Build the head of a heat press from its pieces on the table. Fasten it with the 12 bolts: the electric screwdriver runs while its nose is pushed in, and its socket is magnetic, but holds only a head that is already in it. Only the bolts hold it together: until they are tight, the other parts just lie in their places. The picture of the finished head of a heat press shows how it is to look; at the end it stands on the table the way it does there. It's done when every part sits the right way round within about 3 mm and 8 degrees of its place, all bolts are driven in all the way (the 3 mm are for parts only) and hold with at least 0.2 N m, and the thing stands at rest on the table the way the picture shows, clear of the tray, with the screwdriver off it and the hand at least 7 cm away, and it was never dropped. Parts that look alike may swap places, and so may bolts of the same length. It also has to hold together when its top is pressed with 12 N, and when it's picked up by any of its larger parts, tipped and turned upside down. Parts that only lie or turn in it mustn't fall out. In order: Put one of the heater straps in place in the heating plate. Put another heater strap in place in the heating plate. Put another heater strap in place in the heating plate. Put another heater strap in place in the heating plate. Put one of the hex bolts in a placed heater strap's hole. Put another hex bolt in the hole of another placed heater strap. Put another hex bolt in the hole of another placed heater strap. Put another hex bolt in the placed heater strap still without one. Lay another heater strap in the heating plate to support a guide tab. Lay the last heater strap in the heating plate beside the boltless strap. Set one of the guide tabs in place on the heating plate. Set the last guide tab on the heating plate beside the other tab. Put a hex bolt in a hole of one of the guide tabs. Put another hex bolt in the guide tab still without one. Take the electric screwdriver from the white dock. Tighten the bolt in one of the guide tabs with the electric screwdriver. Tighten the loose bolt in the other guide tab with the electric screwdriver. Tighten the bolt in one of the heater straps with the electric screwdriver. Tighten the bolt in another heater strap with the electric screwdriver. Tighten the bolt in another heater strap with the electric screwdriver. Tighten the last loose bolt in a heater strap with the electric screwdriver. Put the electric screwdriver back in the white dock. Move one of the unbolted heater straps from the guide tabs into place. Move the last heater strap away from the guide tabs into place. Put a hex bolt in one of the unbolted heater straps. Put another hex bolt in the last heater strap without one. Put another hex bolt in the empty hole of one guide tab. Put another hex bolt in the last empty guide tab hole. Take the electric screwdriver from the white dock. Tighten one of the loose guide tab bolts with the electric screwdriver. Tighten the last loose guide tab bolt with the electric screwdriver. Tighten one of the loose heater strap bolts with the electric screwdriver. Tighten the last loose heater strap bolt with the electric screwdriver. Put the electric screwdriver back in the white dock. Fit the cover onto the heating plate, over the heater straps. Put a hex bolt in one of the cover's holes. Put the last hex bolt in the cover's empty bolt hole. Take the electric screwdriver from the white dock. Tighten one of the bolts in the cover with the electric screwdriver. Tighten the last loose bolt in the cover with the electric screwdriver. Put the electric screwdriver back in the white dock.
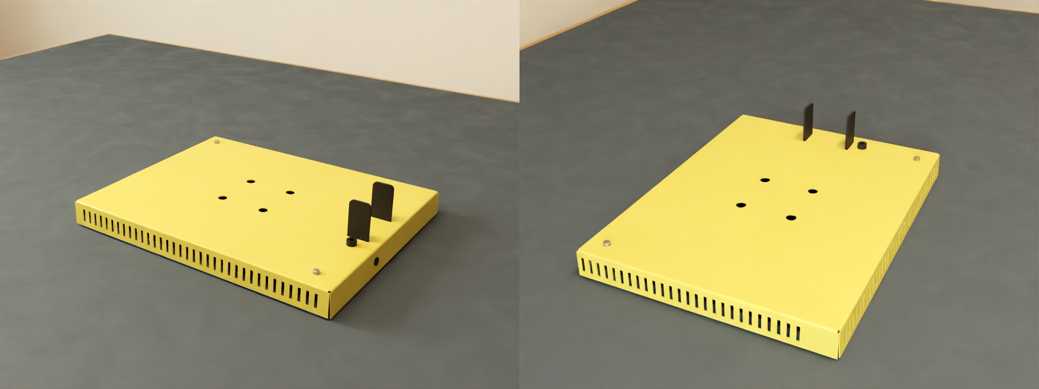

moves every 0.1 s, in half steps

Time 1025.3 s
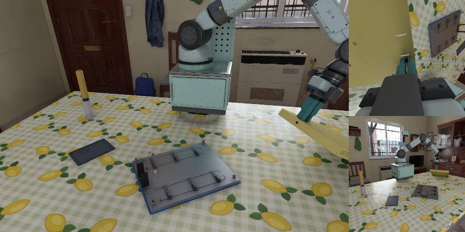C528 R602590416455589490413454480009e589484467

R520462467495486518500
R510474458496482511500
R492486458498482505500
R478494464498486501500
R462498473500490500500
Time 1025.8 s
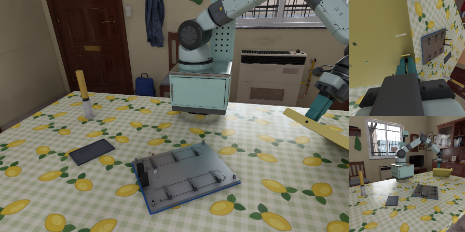C528 R602585406450584480421446470009e590486467

R448500486500496500500
R438496493
R437494495
R434496494
R436496493
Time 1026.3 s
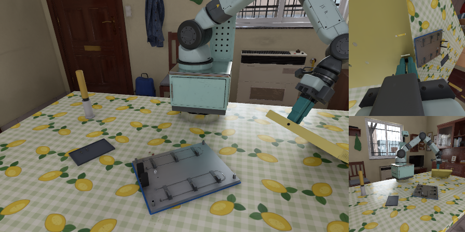C528 R586585404450584480422446469009e585480466

R436498493
R441496495
R453496497
R466496498
R482498499
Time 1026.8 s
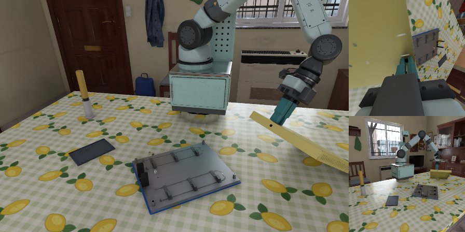C528 R575585403450584480422446469009e580476465

hold
hold
hold
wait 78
R497502499501500497500
R495508498502498495500
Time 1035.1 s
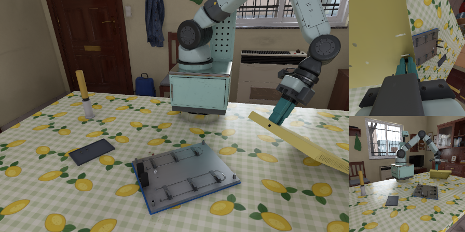C528 R574585403450584480422446469009e579476464

R487518495505498491500
R483528492505496487500
R478536490506496484500
R476542491507498482500
R475546489508498479500
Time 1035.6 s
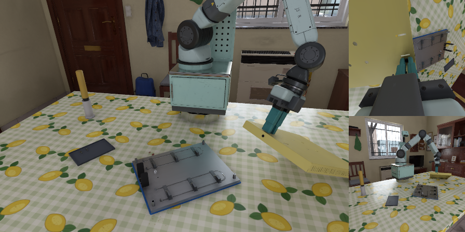C528 R569593401461591483417458464009e574476458

R475548489510500478500
R478546490509500481500
R481546491509500481500
R483546492509500481500
R484548494509500481500
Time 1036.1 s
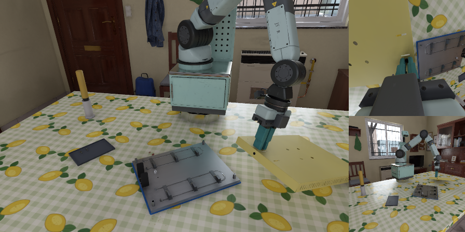C528 R564605398478597491411476461009e562479445

R487550495509502481500
R488548497507502482500
R490542498508500483500
R492534497507500486500
R494526496504500489500
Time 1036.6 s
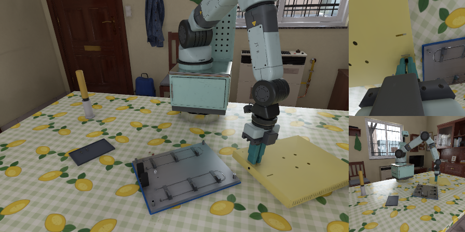C528 R561617398494600498408493460009e550487434

R496522495502500490500
R497514499501500493500
R497510499502500495500
R496508502
R496506502
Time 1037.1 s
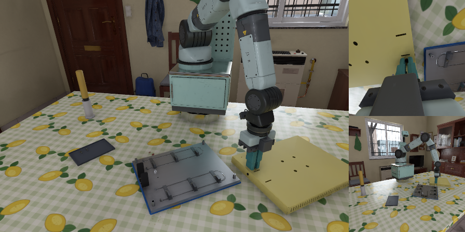C528 R560622397500600500408499460009e544490430

R498504501502500499500
R498502501
R498500501
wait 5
R498498501
R498496501
hold
hold
R499496498
hold
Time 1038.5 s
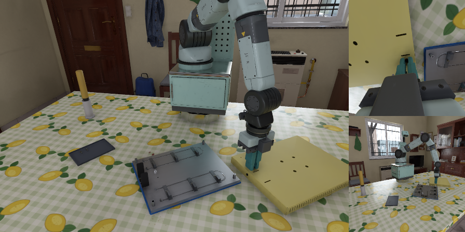C528 R560622397500600500408500460009e544490430

hold
hold
R500500500499500498514
R500500500499500498507
hold
hold
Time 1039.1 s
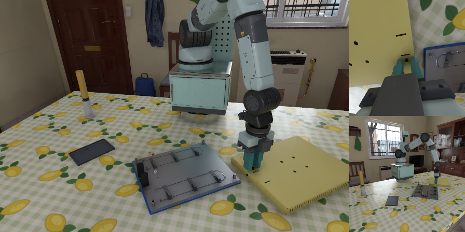C528 R560622397501600500408501460019e543490430

R501500502
hold
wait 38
R500498500
R500496500
R500492500
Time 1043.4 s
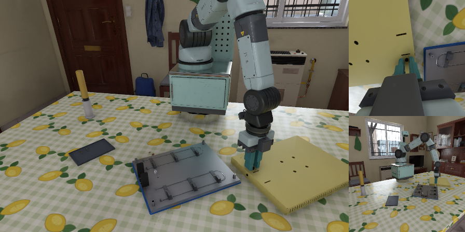C528 R560622397501600500408501460016e543490430

R500490500
R500484500
R500478500
R500478500
R499480498
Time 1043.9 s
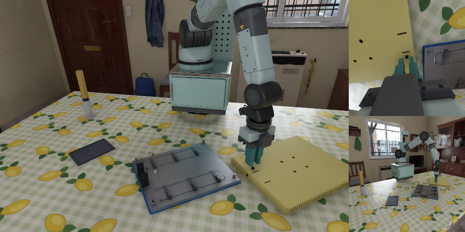C528 R560617397501600500408501460016e542487432

hold
R500500500
R500508500
R500512500
R500510500
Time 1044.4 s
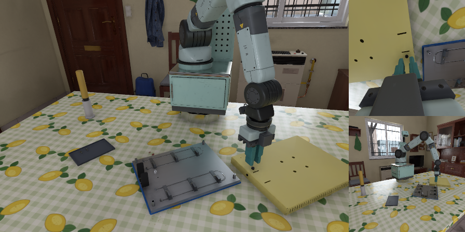C528 R560617397501600500408501460016e542487432

R500508500
R500504500
hold
hold
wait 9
R500502500
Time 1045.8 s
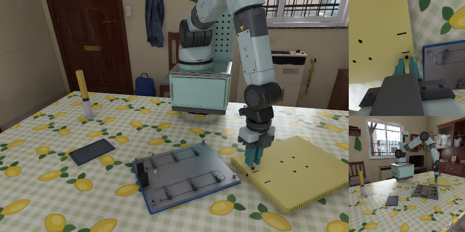C528 R560618397501600500408501460016e542487431

R500506500
R499510498
R499514498
R500514500
R500510500
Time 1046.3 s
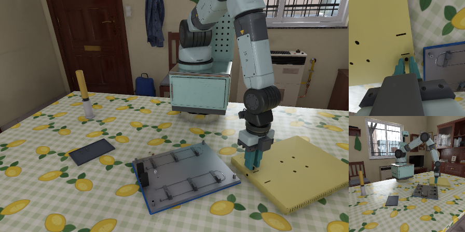C528 R560621397501600500408501460016e543489430

R500506500
R500504500
hold
hold
R500500500500500500494
hold
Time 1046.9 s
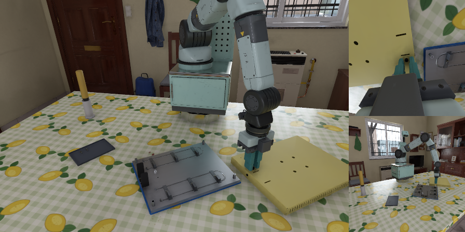C528 R560622397501600500408501460016e543490430

hold
hold
hold
R500502500
R500504500
R500506500
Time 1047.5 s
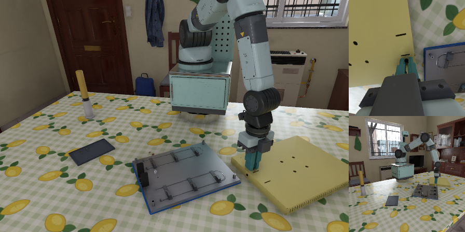C528 R560622397501600500408501460010e543491429

R500506500
hold
R500506500
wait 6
R500504500
R500502500500500500490
hold
hold
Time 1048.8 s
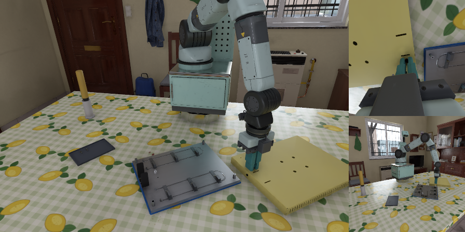C528 R560622397500600500408500460009e543491429

hold
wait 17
R501494502499500503500
R501486502498500505500
R506466504495500513500
R509450505493500518500
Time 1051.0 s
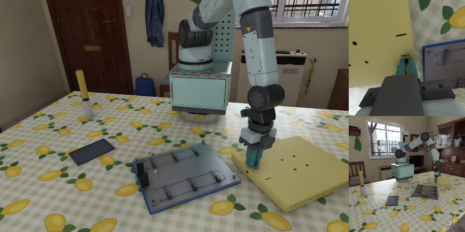C528 R560618398494600498408494460009e547488432

R511434506490500522500
R509434505490500522500
R504430505488500523500
R498430505489500525500
R497428508488500527500
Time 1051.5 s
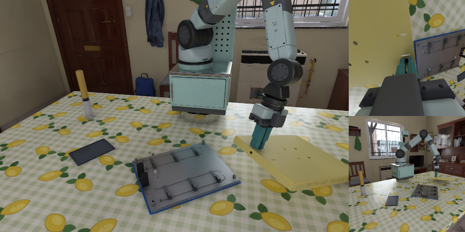C528 R561602399474596489412471462009e563478447

R496430511489502529500
R499432512489500529500
R496436511488500527500
R489448509490500522500
R475460507492500517500
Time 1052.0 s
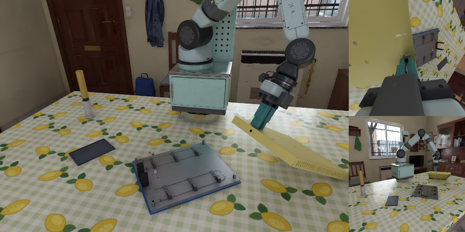C528 R560588402454587480420450466009e574473462

R457478502496500511500
R446490497
R441496495
R441498495
R445498494
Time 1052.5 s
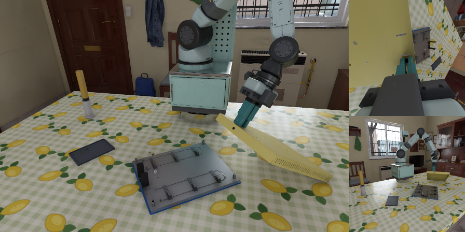C528 R546585401451584479423446466009e571470462

R447498493
R459498496
R471496498
R488496499
hold
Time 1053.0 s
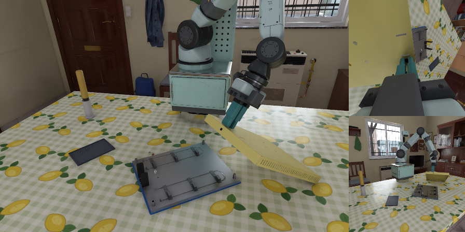C528 R538585400450584479423446467009e568469460

R500498500
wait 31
R499498498
R496498495500498500500
R489498490
R473496488498498501500
R457496486498498501500
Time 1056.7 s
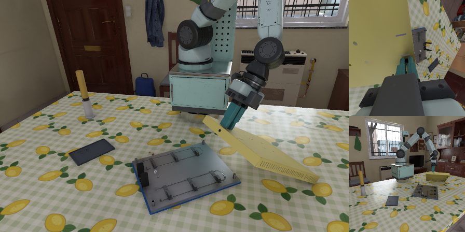C528 R536585398450584478423446466009e567470459

R446496491500498500500
R439496492
R440498494
R440498494
R442498493
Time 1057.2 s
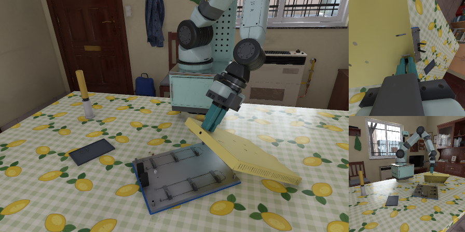C528 R523585397451584478424446465009e561469455

R446496496498502501500
R453496508500506500500
R462498523500512500500
R476498544500518500500
R492498556500522500500
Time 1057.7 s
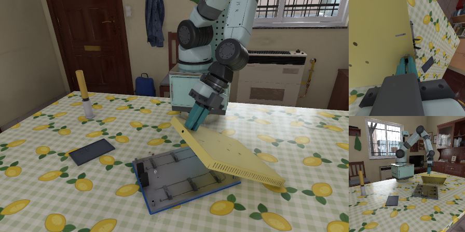C528 R510585400449584481421446471009e558468454

R501498561500524500500
R505498555501522502500
R505498541501516502500
R506498524500508500500
hold
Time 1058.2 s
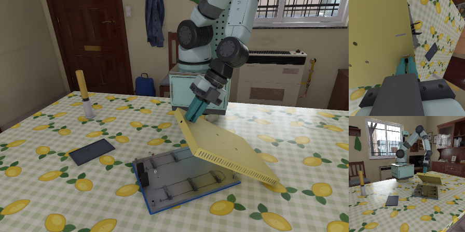C528 R511585412447584489418446484009e561466458

hold
R500498500
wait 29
R498498501
R491498500
R477498502
R464498503
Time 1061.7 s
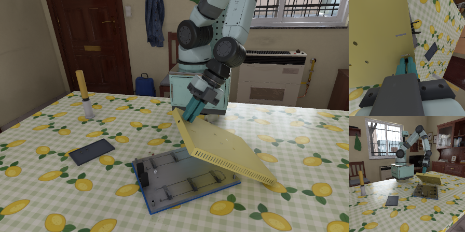C528 R508585412447584489418446483009e560466458

R454498505
R450498507
R448498506
R451498504
R453498503
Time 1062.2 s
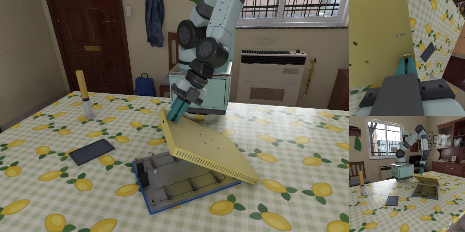C528 R497585413447584489417446483009e555467454

R456498504
R460496504
R469496505
R475496502500498500500
R478498501
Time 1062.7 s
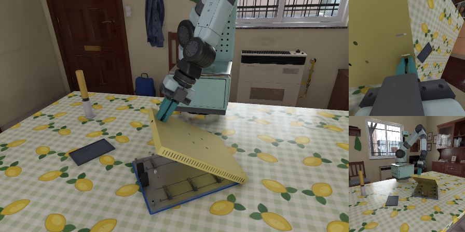C528 R487585415447584489417446483009e551467452

R478498494501494502500
R481498487501490502500
R485498480498490501500
R488496477498490501500
R488496477499490503500
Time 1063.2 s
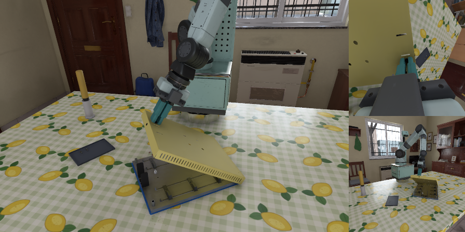C528 R484585411449584485419446477009e549468450

R489494476501490502500
R491496475501490502500
R491496474499490503500
R492498477498492501500
R495498483498494501500
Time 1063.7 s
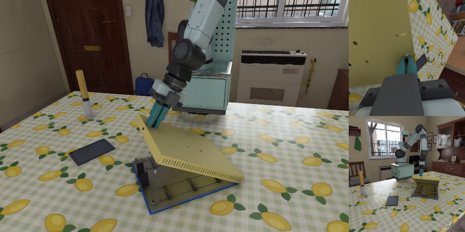C528 R482585405450584481421446469009e546469448

hold
hold
hold
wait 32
R497500499500500500500
R492508497502500495500
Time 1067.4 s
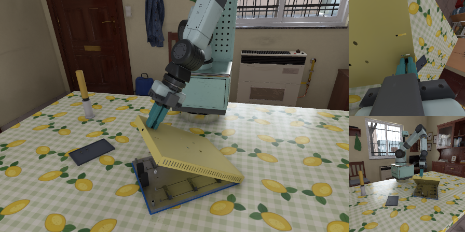C528 R481585404451585480422447468009e546469447

R485518496505500491500
R480526494505500487500
R476532491506500484500
R475538489508502483500
R476540491507502482500
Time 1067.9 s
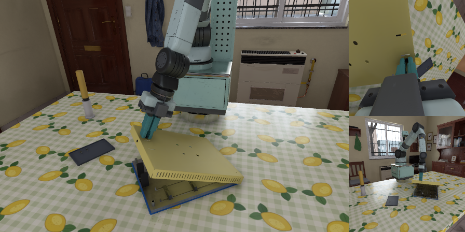C528 R476594402462591486415460465009e526469443

R478540490505500482500
R481538491505500482500
R481538491506500484500
R483538492506500484500
R486534493504500485500
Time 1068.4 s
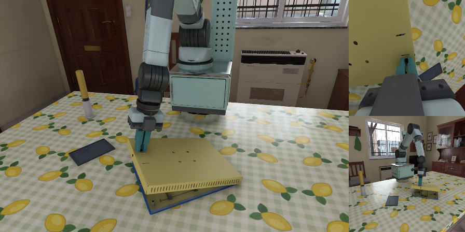C528 R471604400477597491410475463009e501475441

R489530494503500488500
R491522495504502489500
R494516496
R497506497500500496500
hold
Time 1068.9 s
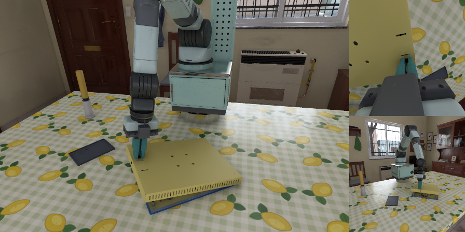C528 R470609399484599493409483463009e491480441

hold
hold
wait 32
R499498498500500500500
R499502498
R497504499501500497500
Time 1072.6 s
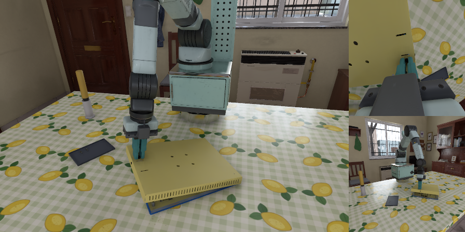C528 R470610399485599494409483463009e490481441

R497506497
R497504499501500497500
R497502499
R498500501
R498500501500500500500
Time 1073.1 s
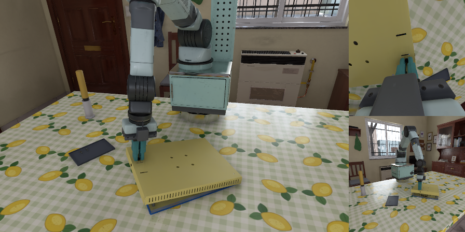C528 R469611399487599494408485463009e487482441

R498502501
R497502499501500497500
R499502498
hold
R500500500
R500502500
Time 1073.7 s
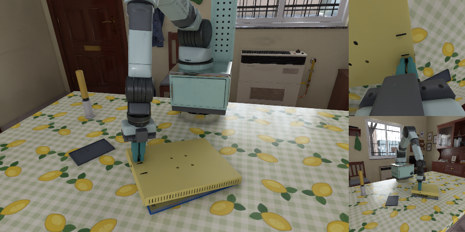C528 R469612399488599495408487463009e486483441

hold
R500500500502500499500
hold
hold
hold
hold
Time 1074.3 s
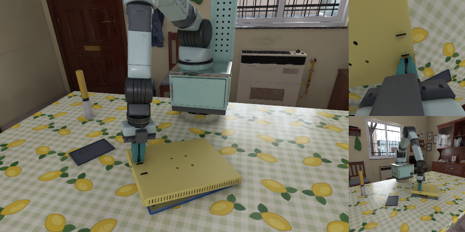C528 R469613399488599496408488463009e485484441

R500498500499500498500
R502504499
R502510499502500495500
R502516499503500492500
R501520502502500490500
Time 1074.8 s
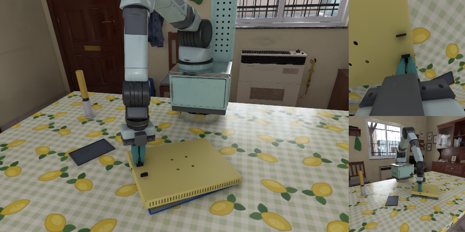C528 R469616399492600497408492463009e482486441

R500522500502500490500
R500520500503500492500
R499516498503500492500
R500512500502500495500
R500510500503500497500
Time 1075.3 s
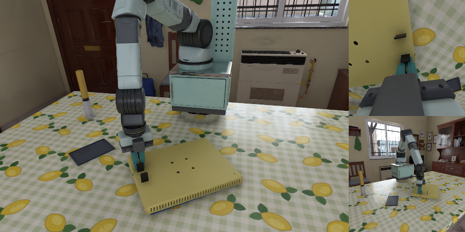C528 R469620399499600499407498462009e475492442

R500508500501500497500
hold
R497500499
R497500499500500500500
hold
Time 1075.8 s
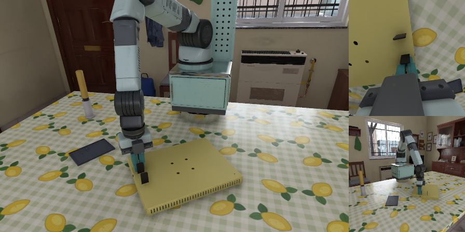C528 R469621399500600500407500462009e474493442

hold
hold
hold
hold
R500498500
R501496502
hold
R500496500
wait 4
